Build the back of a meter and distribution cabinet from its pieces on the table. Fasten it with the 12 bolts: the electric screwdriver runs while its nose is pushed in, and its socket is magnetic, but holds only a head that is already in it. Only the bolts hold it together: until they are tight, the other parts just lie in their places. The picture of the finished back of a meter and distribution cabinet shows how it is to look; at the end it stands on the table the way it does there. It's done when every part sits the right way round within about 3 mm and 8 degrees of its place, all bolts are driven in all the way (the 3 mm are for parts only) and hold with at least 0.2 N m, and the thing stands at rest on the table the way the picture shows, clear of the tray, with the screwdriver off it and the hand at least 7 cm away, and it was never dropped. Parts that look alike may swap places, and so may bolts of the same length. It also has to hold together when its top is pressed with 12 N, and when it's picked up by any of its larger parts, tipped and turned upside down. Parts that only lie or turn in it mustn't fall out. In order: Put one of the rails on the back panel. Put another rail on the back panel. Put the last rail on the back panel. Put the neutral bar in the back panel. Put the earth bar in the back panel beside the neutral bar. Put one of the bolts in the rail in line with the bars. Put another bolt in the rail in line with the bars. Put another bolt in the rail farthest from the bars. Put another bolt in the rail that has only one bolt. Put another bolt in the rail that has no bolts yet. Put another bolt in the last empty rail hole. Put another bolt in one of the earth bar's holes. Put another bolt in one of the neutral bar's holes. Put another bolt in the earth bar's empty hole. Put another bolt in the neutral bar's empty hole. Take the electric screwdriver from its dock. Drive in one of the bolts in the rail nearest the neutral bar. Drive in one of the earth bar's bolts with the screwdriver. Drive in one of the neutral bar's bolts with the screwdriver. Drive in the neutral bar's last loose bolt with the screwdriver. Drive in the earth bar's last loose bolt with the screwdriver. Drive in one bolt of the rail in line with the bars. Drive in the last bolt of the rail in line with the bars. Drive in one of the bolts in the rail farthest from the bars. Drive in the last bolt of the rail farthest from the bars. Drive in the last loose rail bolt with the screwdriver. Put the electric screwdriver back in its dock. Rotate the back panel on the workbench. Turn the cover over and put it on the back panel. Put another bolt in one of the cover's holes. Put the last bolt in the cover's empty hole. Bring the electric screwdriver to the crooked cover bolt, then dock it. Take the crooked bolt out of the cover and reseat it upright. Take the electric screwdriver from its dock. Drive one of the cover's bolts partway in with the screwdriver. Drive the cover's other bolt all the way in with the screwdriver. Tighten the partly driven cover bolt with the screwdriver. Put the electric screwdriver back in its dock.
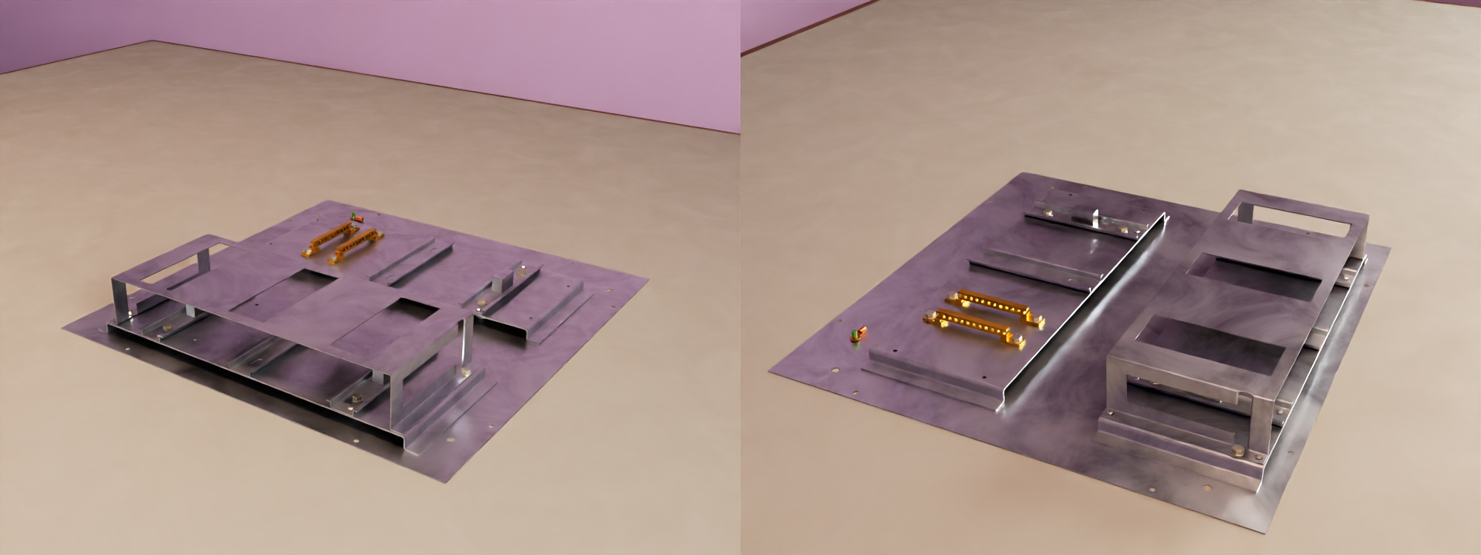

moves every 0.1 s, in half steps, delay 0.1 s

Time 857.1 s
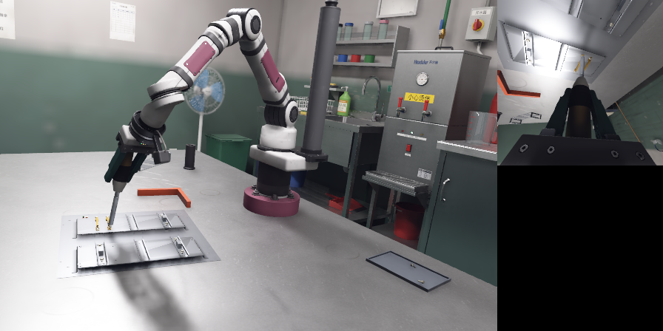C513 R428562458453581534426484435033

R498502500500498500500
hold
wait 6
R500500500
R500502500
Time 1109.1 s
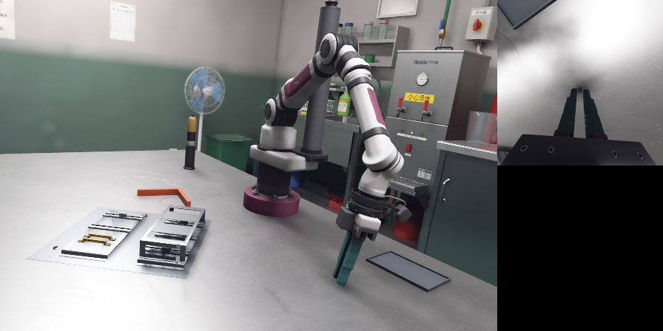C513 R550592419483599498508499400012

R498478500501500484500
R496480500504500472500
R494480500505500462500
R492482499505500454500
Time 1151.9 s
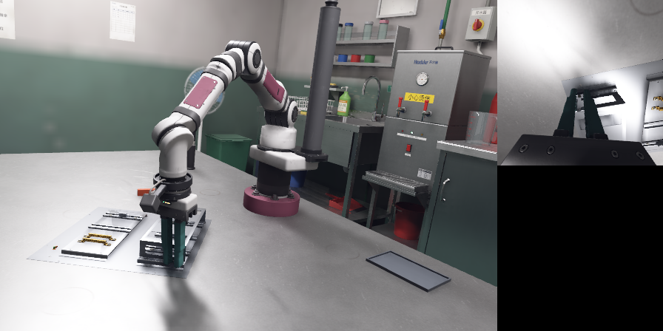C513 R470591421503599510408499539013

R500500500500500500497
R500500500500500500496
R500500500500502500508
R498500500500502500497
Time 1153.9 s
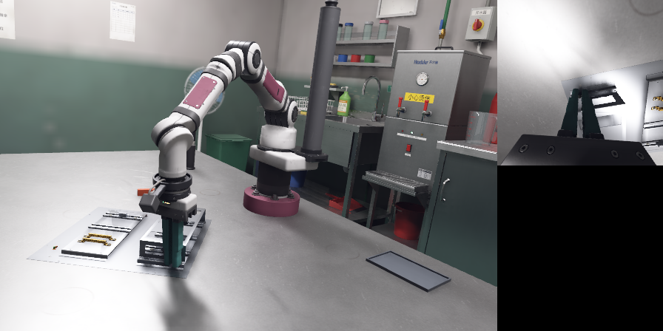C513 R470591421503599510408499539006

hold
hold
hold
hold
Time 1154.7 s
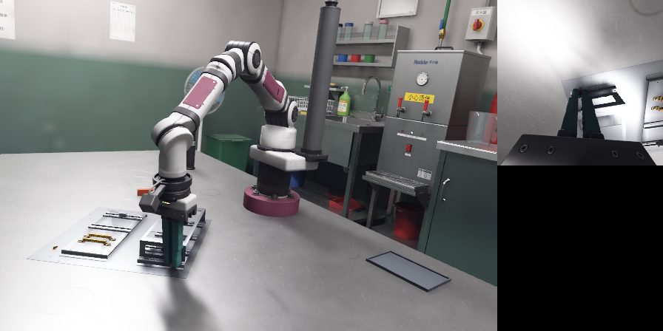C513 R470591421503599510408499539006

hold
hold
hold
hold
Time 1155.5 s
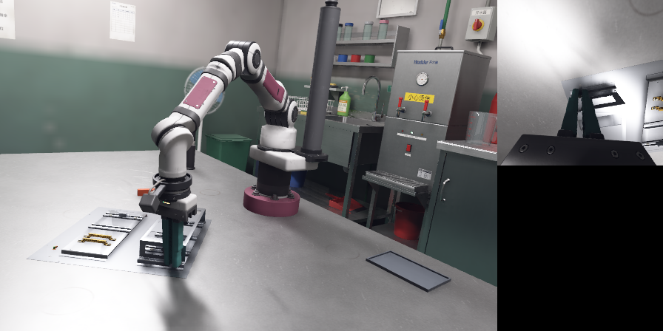C513 R470591421503599510408499539006

hold
hold
hold
hold
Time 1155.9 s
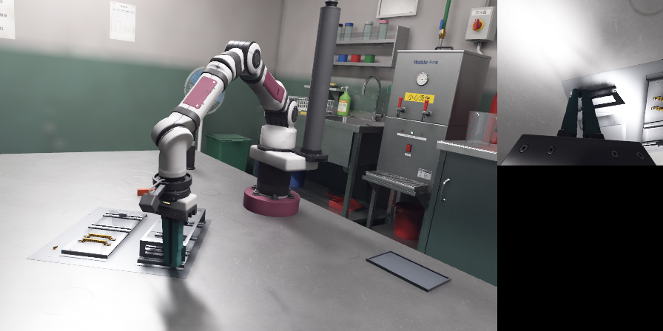C513 R470591421503599510408499539006

hold
hold
hold
hold
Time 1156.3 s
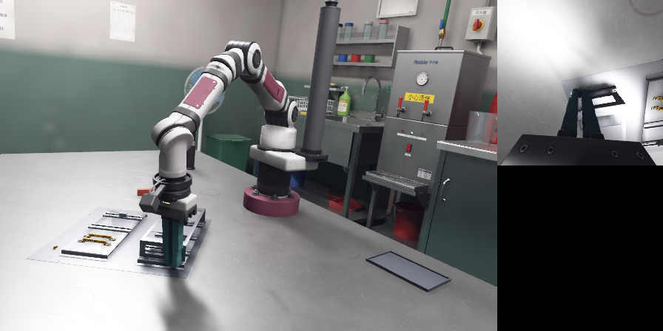C513 R470591421503599510408499539006

hold
hold
hold
hold
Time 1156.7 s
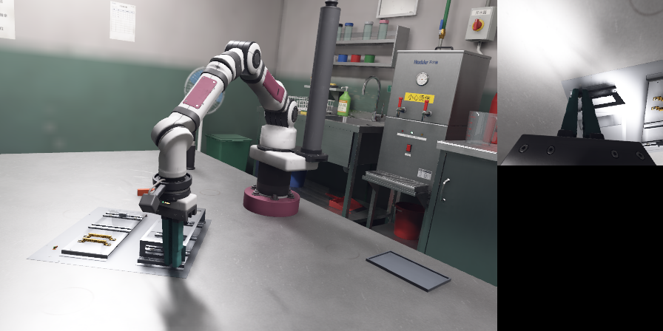C513 R470591421503599510408499539006

hold
hold
hold
hold
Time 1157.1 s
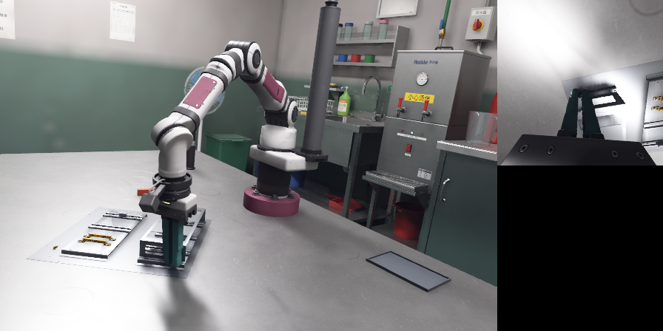C513 R470591421503599510408499539006

hold
hold
hold
hold
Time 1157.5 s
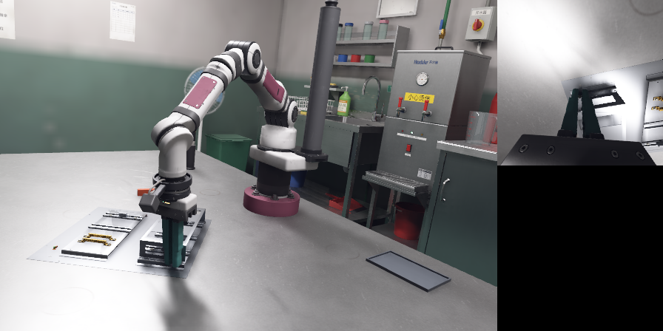C513 R470591421503599510408499539006

hold
hold
hold
hold
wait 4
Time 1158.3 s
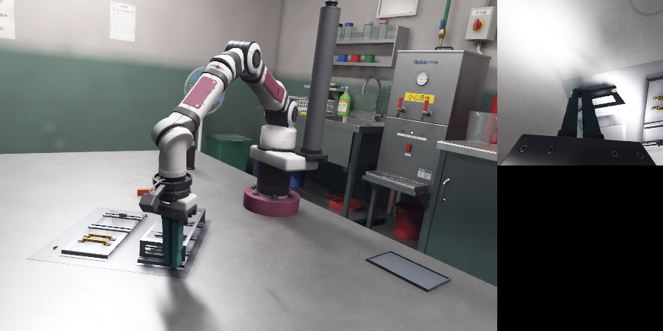C513 R470591421503599510408499539006

hold
hold
hold
hold
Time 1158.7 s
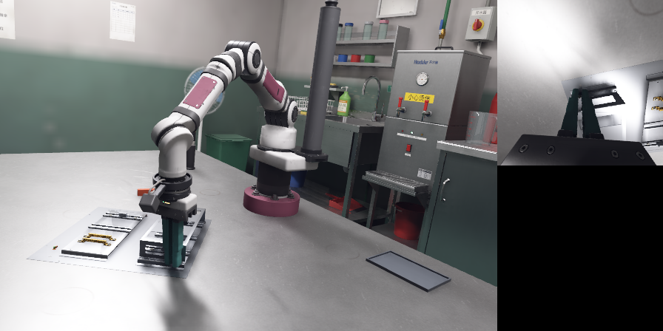C513 R470591421503599510408499539006

hold
hold
hold
hold
hold
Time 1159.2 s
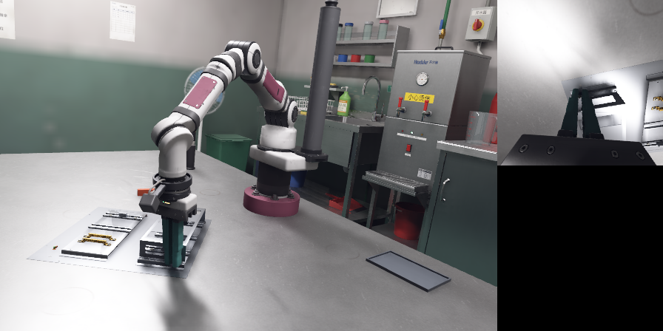C513 R470591421503599510408499539006

hold
hold
hold
hold
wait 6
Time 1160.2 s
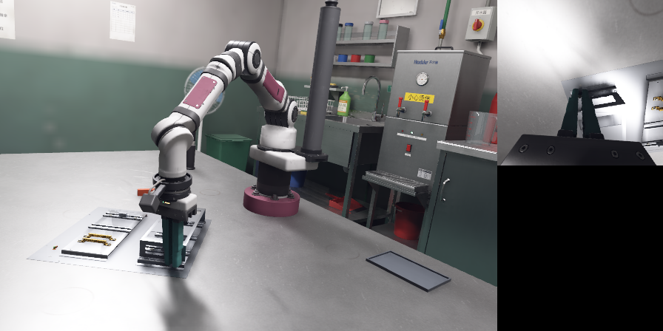C513 R470591420503599510408499539006

hold
hold
hold
hold
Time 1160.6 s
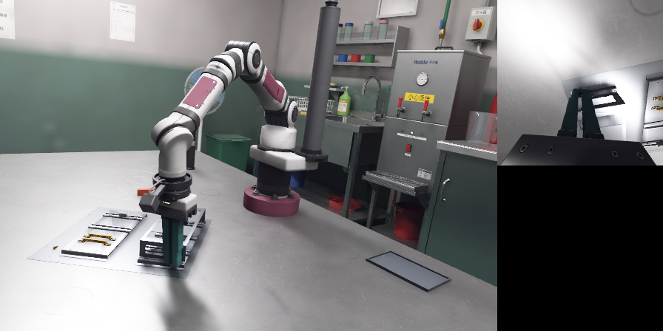C513 R470591421503599510408499539006

hold
R500500500498500502500
R498498500496500504500
R498498500494500506500
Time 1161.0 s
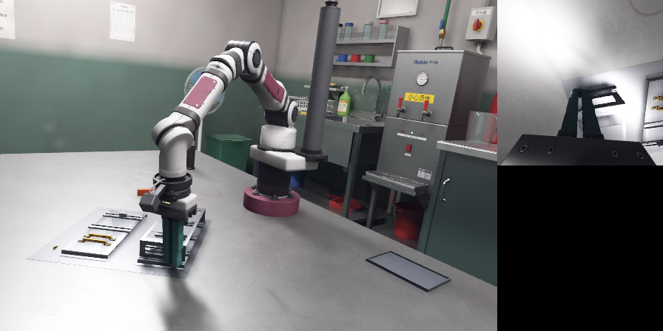C513 R470591421503600509408499539006

R498498500491500507500
R498496500491500509500
R498496498491500507500
R498496498494500506500
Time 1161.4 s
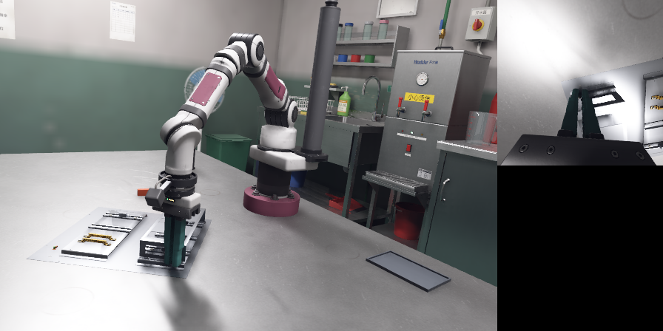C513 R470591420497600502408497539006

R500496498
R500496500
hold
R498498498
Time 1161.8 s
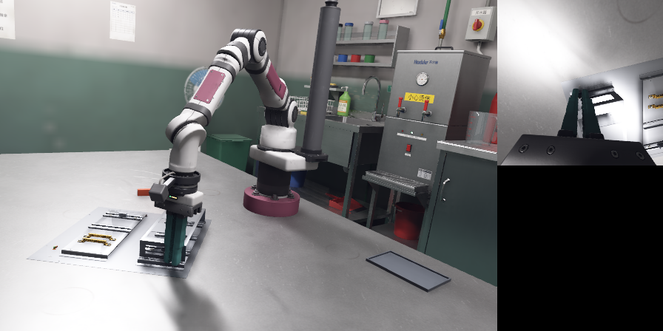C513 R470590420495600500408495539006

R498498498
R500496498
R500494498
R498492498
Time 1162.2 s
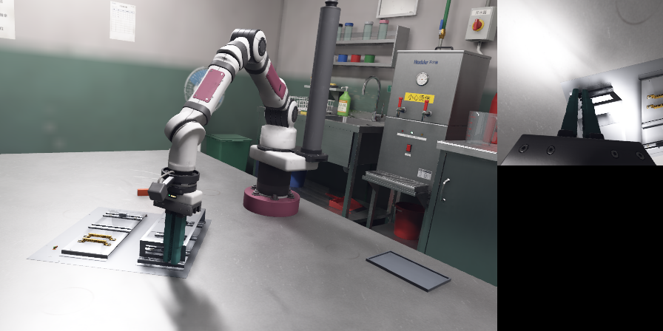C513 R469590420495600500408496539006

R498488498
R500484496
R500484496
R500484496
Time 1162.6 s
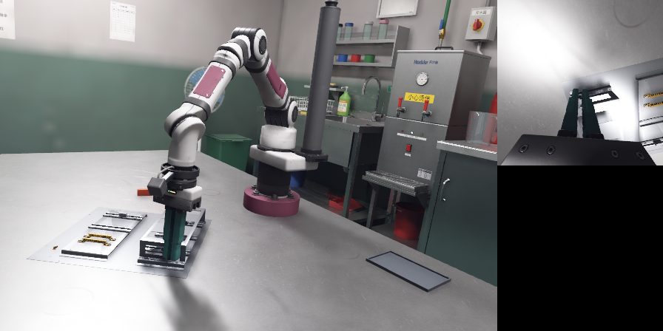C513 R469588419495600500408496539006

R500482496
R498482496
R500484498
R500486498
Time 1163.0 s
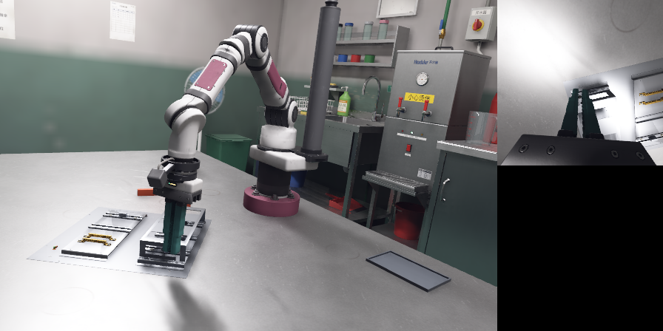C513 R469583418495600500408495539006

R500490498
R500494498
hold
hold
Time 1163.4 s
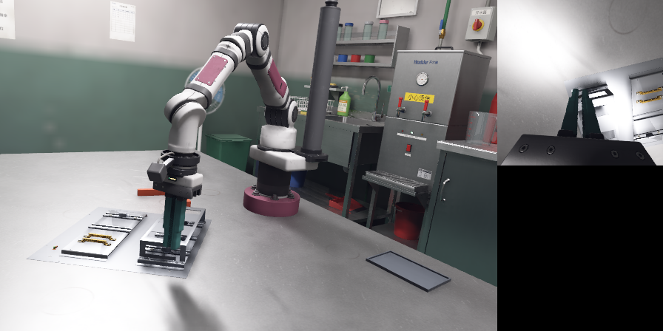C513 R469581418495600500408496539006

hold
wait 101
R500498500
R498496502
R498492502
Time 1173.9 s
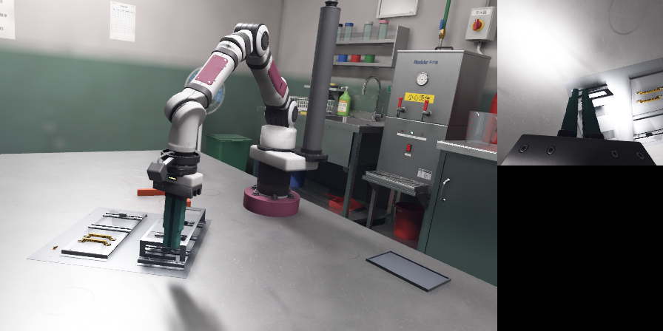C513 R469581418495600500408496539006

R502488502500498502500
R511480511504490502500
R522474524512480501500
R533472541520466499500
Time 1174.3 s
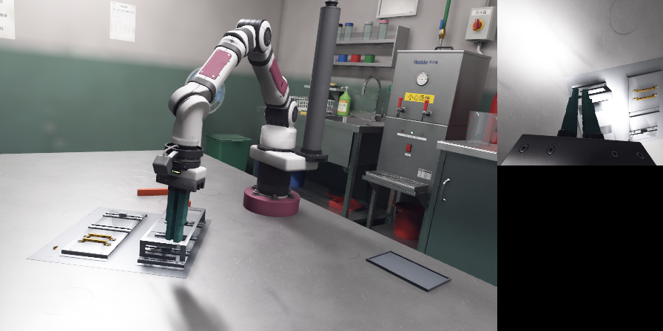C513 R470578419494600500407494536006

R544476555528454500500
R551488564534446503500
R553502570536442503500
R555520572538440501500
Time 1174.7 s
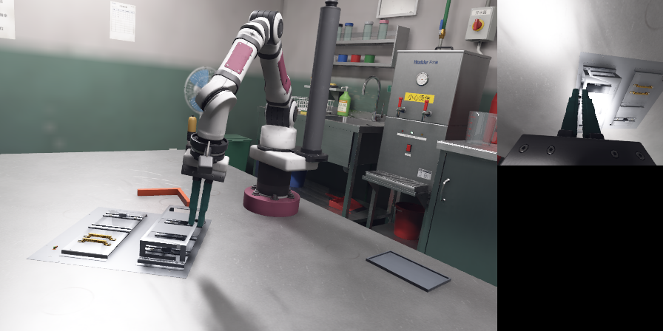C513 R480573432488598518401489498006

R553536570536442501500
R549548566534448503500
R544554557528454500500
R534556549522462500500
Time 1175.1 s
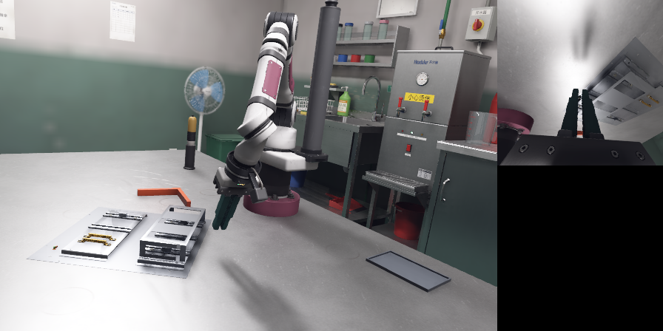C513 R490581446475591535411493455006

R523550538516474499500
R512538521510484499500
R505528508504492500500
R502518502
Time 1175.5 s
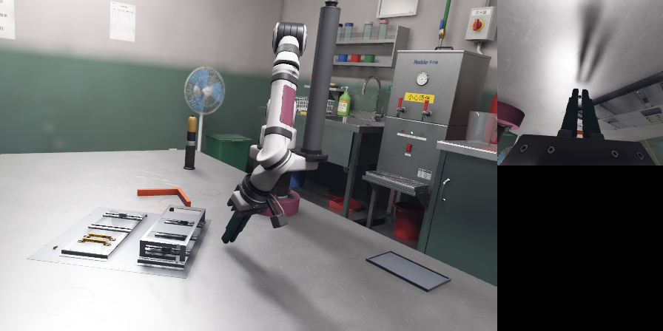C513 R493590452469587539420499439006

R502510498
R500504496
R500502496500500498500
hold
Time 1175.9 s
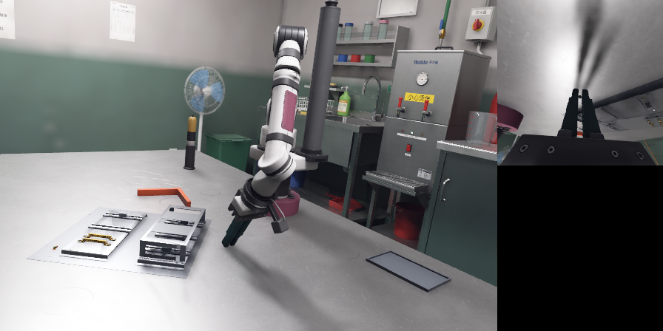C513 R494592452468586540421499439006

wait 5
R500502498498500500514
R500502498498500500509
hold
hold
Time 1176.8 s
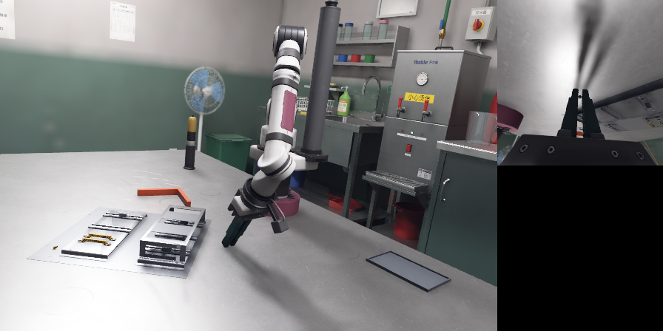C513 R494592452469586539421499439014

R498502498
hold
hold
hold
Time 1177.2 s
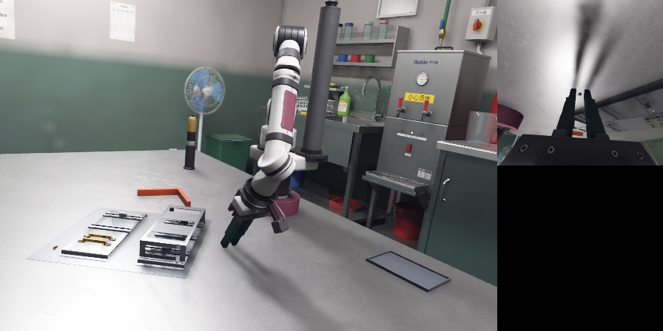C513 R494592452469586539421499439015

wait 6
R498500498
R498496498
R498490500
R500488500
R500488500
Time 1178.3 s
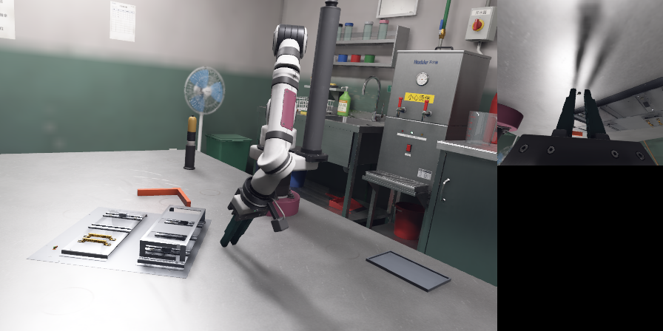C513 R494591452469587539421499439015

R500490500
R500492500
hold
hold
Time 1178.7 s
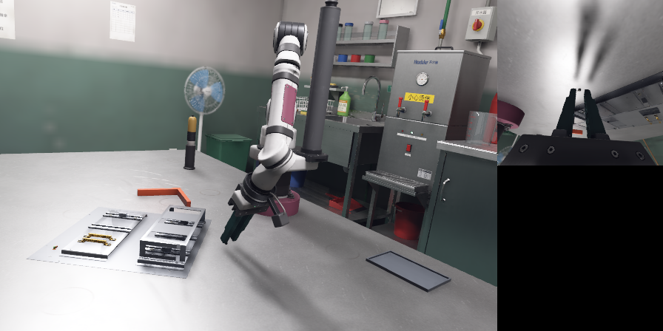C513 R494589452469587539421499439015

hold
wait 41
R500500500500496500500
R500498502502488498500
R498494502504476494500
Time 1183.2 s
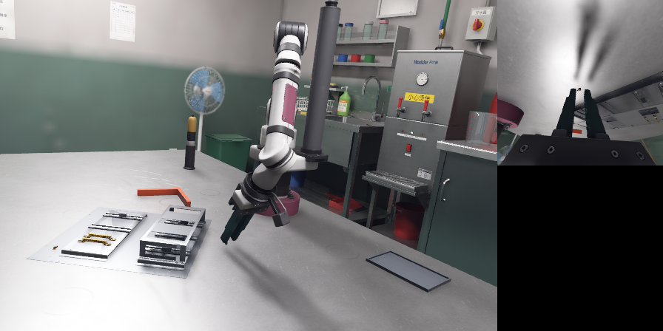C513 R494589452468587538422499437015

R496494500505462490500
R496492498505450486500
R498490498507442484500
R498490500507436484500
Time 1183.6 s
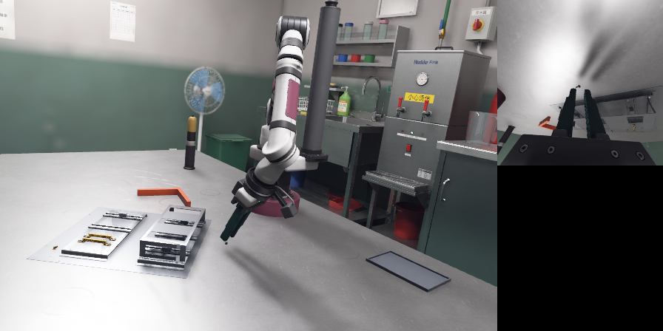C513 R492587451465588531446507416015

R498490500509434485500
R498490500509436485503
R498492500507436484500
R498492500507436484497
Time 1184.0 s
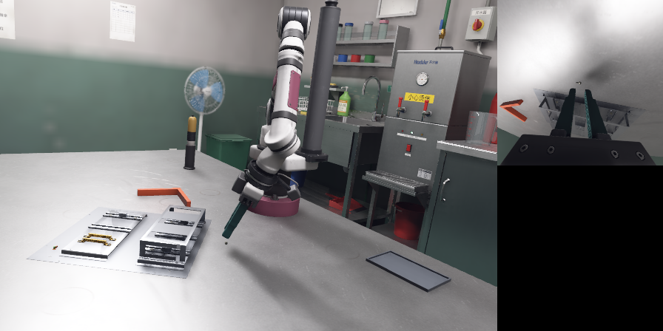C513 R492585450463591518494517402018

R498492500509436485500
R498494500509436485500
R500496498507436484497
R500496498507436484500
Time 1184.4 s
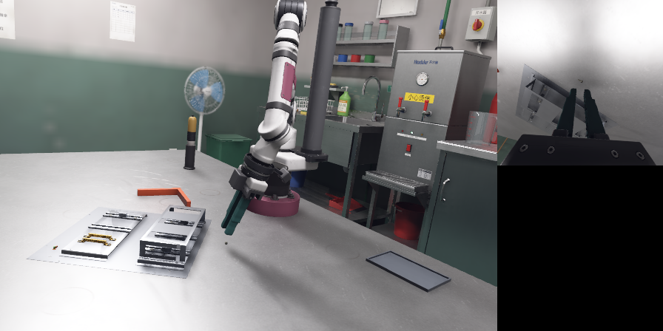C513 R492584449469595506543520412011

R500498500507438486500
R500500502509440487500
R500498502507444486500
R500498502507446486500
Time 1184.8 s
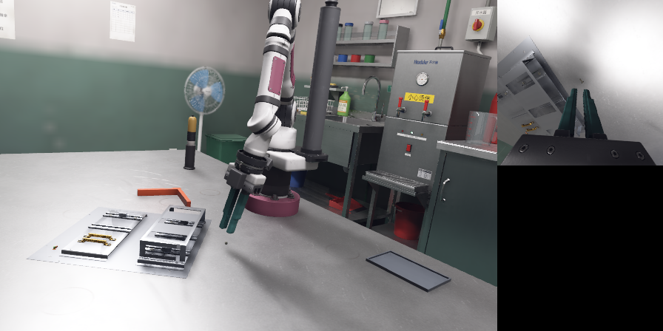C513 R492584449479598500580517442011

R502498504507448488503
R502498502507450488500
R500498502507452488500
R500500504507452490500
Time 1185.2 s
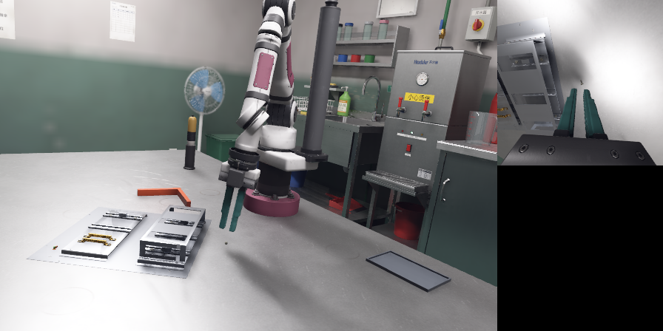C513 R493584449489599498597510478014

R500502504505452490497
R500504504505454488500
R500506504505462490500
R500510502504472494500
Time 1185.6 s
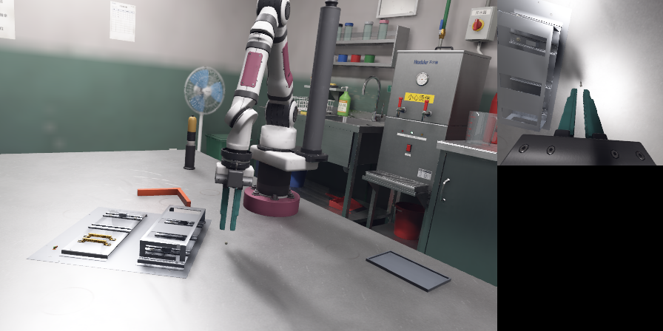C513 R494584450498600500599502512011

R500514500502484498500
R500512500500492498500
R500506500500498500503
hold
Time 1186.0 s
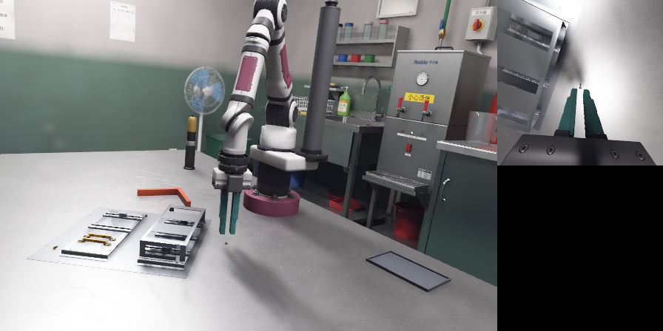C513 R494587450501600501597499523011

R500502498500500500500
R500502498500500500497
R500500500
hold
